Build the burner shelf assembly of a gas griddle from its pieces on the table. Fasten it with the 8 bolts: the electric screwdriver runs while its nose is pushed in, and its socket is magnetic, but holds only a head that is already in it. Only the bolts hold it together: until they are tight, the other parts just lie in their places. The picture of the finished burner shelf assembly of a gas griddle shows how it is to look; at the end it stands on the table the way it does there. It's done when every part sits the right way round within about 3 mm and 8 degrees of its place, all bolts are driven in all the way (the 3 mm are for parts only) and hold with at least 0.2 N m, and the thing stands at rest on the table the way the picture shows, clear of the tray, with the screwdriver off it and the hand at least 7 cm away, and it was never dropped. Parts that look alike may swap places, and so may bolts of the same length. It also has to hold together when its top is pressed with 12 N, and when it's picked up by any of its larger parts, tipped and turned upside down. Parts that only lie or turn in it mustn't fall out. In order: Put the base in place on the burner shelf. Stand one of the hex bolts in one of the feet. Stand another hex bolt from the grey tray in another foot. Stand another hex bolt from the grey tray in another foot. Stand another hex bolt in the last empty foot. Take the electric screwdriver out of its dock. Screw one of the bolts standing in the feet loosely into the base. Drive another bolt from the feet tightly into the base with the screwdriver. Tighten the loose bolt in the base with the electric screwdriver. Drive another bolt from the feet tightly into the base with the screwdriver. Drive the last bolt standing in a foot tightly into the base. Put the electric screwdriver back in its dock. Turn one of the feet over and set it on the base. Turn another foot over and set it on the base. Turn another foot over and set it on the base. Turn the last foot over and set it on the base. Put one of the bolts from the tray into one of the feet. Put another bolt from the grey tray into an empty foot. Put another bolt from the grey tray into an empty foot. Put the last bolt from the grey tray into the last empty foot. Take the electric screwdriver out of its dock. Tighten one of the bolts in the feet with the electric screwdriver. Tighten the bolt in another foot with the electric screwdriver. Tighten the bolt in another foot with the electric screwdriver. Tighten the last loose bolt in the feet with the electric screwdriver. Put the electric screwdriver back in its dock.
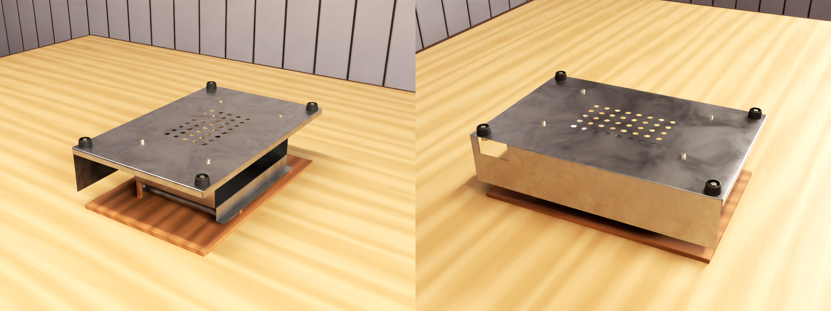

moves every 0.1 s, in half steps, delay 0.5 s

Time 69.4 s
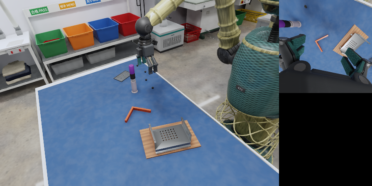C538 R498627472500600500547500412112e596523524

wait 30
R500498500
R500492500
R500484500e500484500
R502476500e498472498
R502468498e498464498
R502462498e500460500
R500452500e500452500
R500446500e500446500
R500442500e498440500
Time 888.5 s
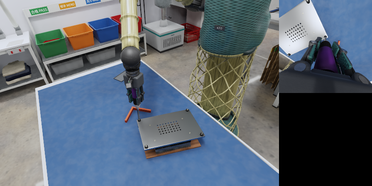C538 R482643426500600499414501552035e491508518

R502500502
R502502502
R502504500
R502504500
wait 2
R502500498
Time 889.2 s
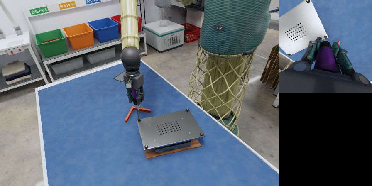C538 R482644426500600499414500552035e491508518

R502500498500506500500
R500500498498520500500
R500500498498534500500
R500500498498538500500
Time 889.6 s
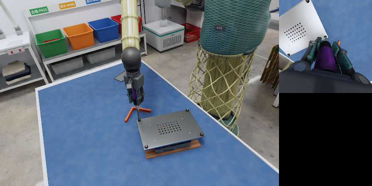C538 R482644426499600499414500552035e491508518

R502496500500538500500
R504498502500536500500
R504498502500536500500
R502500502500538500500
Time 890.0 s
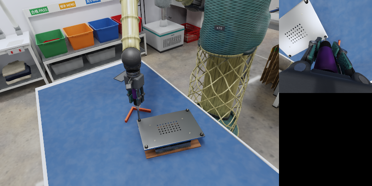C538 R482644426499600498420500560035e493507516

R500500502502538500500
R498502502502538498500
R500502500502538500500
R500500500502536500500
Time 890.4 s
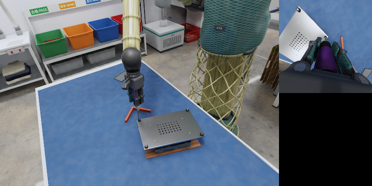C538 R482645426499600498438500578035e496505514

R502498500502536500500
R502500500502538500500
R502500500502538500500
R504500502500536500500
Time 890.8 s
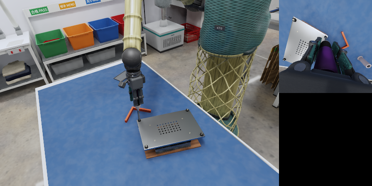C538 R482645426499600498463501593035e500502511

R504500502500536500500
R502498502502538500500
R500500502502538500500
R500500502502536498500
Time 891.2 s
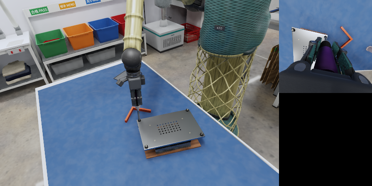C538 R482645426499600499490501600035e504500508

R500498500502530500500
R500498500502516500500
hold
hold
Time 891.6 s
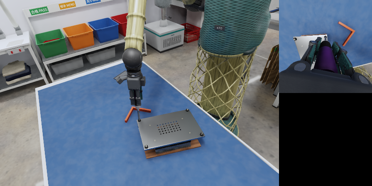C538 R483645426498600499519501598035e509498504

hold
Re490504505
R502498500
R502500500
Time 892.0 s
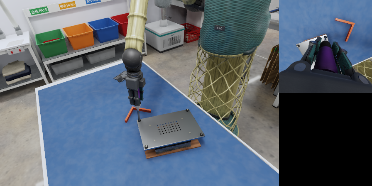C538 R482645426498600500539501592035e513498502

R502502500
R502506500
hold
R500506500
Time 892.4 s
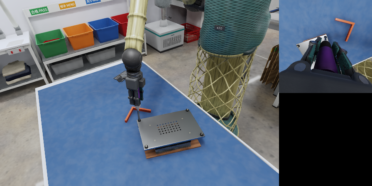C538 R482645426498600500539501592035e512498502

hold
R500506502
hold
R500506500
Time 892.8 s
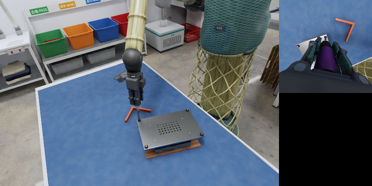C538 R483645426497600500539501592035e512498502

R500508500
hold
hold
hold
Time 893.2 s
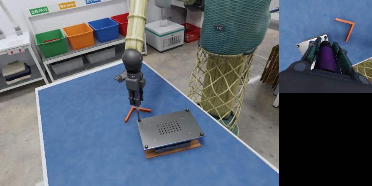C538 R482645426498600500539501592035e511499502

hold
R502508500
hold
hold
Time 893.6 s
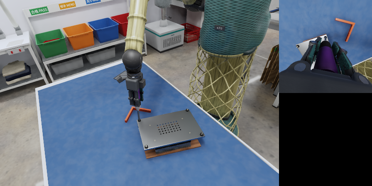C538 R482646426498600500539501592035e511499502

R500506502
R500508502
hold
hold
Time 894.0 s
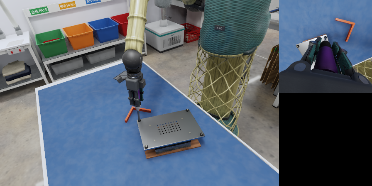C538 R482646426498600500539501592035e511499502

hold
hold
R500508500
hold
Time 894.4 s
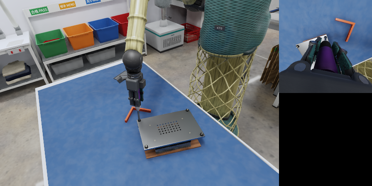C538 R483646426498600500539501592035e511499502

hold
R502508502
hold
hold
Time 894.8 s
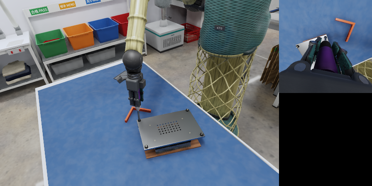C538 R483646426497600500539501592035e512499502

R500508500
hold
hold
R500508502
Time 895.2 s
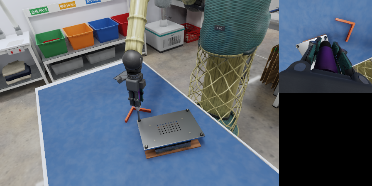C538 R483646426498600500539501592035e511499501

hold
hold
R502510500
hold
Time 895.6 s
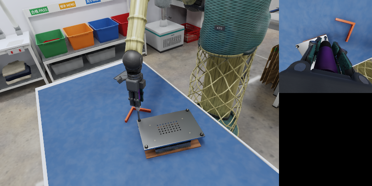C538 R482646426498600500539501592035e511499501

hold
R500508502
hold
hold
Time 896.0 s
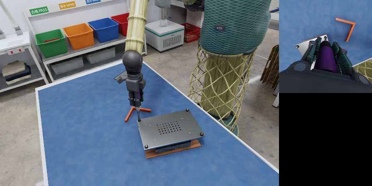C538 R482647426498600500539501592035e511500501

hold
hold
R502510500
hold
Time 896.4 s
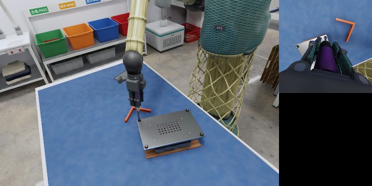C538 R483647426497600500539501592035e511500501

hold
R500508502
hold
hold
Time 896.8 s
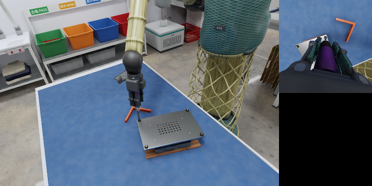C538 R482647426498600500539501592035e511500502

hold
hold
Re464518520
hold
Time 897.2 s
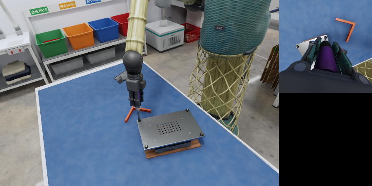C538 R483647426498600500539501592035e511500501

hold
hold
hold
hold
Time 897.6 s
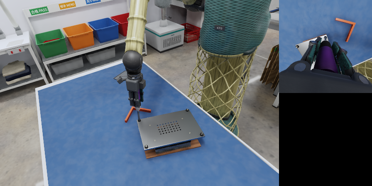C538 R483647426498600500539501592035e511500501

hold
hold
hold
hold
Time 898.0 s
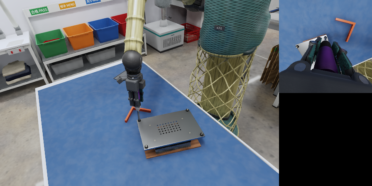C538 R482647426498600500539501592035e507501505

hold
hold
hold
hold
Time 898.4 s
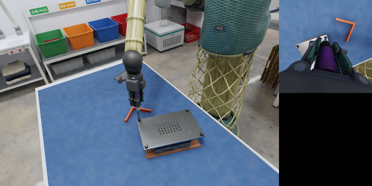C538 R482647426498600500539501592035e507501505

hold
hold
hold
hold
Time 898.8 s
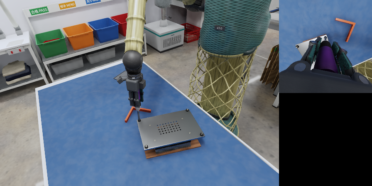C538 R482647426498600500539501592035e507501504

hold
hold
hold
hold
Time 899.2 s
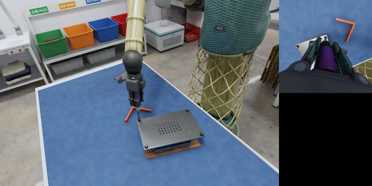C538 R482647426498600500539501592035e507501504

hold
hold
hold
hold
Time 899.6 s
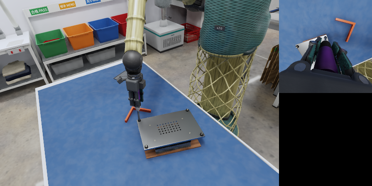C538 R482647426498600500539501592035e507501504

hold
hold
hold
hold
hold
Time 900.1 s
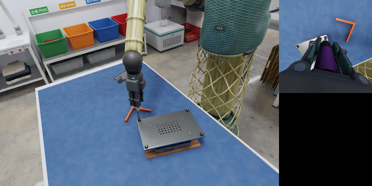C538 R482647426498600500539501592035e507501504

hold
hold
hold
hold
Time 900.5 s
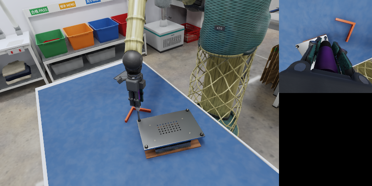C538 R482647426498600500539501592035e507501504

hold
R502504500
R502500500
R502498502
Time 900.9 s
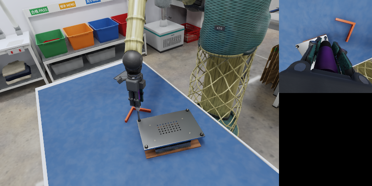C538 R482647426498600500539501592035e507501504

R502498502
hold
R500498500
hold
R502496500
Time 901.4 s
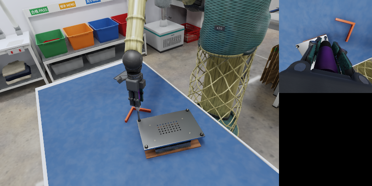C538 R482646426498600500539501592035e507501505

R502494502
hold
R502490500
R502486500
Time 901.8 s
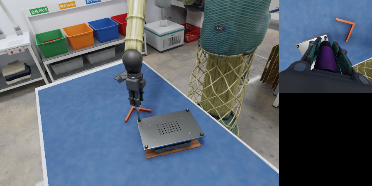C538 R482646426498600500539501592035e507500505

R502482502
R502480500
R503474490500498500500
R504470478500490500500
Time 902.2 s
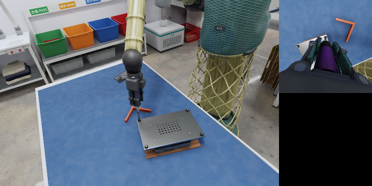C538 R482646426498600500539501592035e507500505

R508476461500464500500
R513484446502440498500
R512490441502424498500
R510494441500418498500
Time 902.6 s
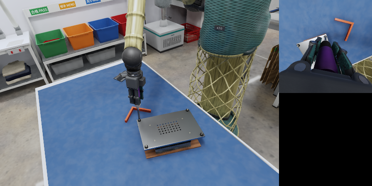C538 R483642426498600501539500592035e507499506

R512494443498418498500
R515492444498418500500
R517490444498416500500
R516492442500416498500
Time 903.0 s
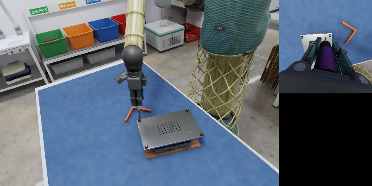C538 R485638415499600502499498600035e504504505

R514492442500422498500
R514492442498432500500
R514492442498454500500
R515494448500480500500
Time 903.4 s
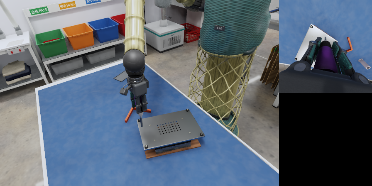C538 R487637404499600501447499585035e500511504

R511502467498494500500
R507512485
hold
R500500502
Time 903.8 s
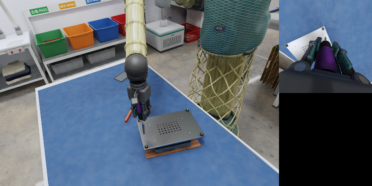C538 R490636391500600500410500544035e498522499

hold
hold
hold
R500496500
